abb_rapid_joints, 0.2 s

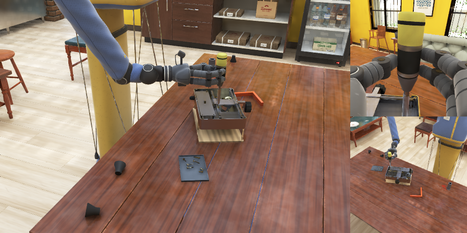R joints 57 79 -128 112 65 6 153, 614 -463 287, 91 41 0, 41 -91 -1, 31, tips 0 -27 177, 15 26 178, -15 26 178. Torso joints 917. Base. Camera 870 -1639 757, -30 82 -48, 94 35 1
MoveAbsJ [56.6,78.7,-127.6,111.6,65.1,6.2,153.3], vmax, fine, tool0;
g_MoveTo 30.7;
Set_thumb [0.0,-27.0,176.6];
Set_index [15.2,26.2,177.6];
Set_middle [-15.2,26.2,177.7];
Set_torso [916.7];
Set_base [0.0,0.0,0.0];

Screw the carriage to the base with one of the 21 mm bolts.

MoveAbsJ [53.0,78.2,-124.0,110.2,65.3,6.1,153.6], vmax, fine, tool0;
g_MoveTo 16.1;
Set_thumb [0.0,-5.8,169.1];
Set_index [15.2,9.6,171.9];
Set_middle [-15.2,9.7,172.0];
Set_torso [915.4];
